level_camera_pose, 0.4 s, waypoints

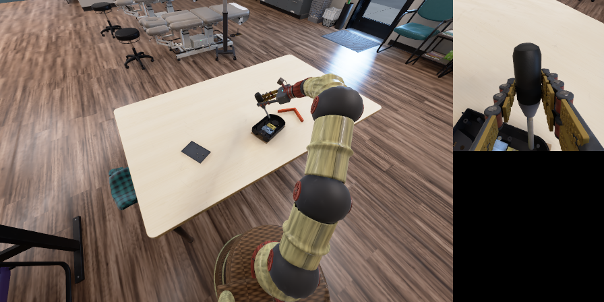R 208 623 816, -66 62 43, 41 -19 89, 36. Base. Camera 794, 0 81 59, 100 0 0
R552656454434562543541481589036 B500500500

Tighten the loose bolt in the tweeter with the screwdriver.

R552649454432560542541482590000
